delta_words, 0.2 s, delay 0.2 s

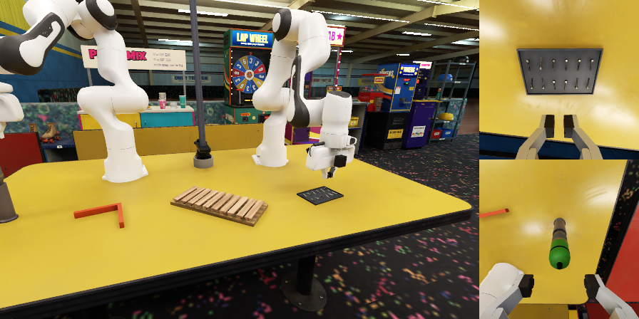R -704 138 635, 0 100 0, -95 1 -30, 62. L 321 305 792, 0 100 0, 88 0 48, 11. Camera 401, 0 30 95, 100 -1 0

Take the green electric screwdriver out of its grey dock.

R left 1 down 52 tipaway 0 L left 5 down 40 near 7 ccw 4
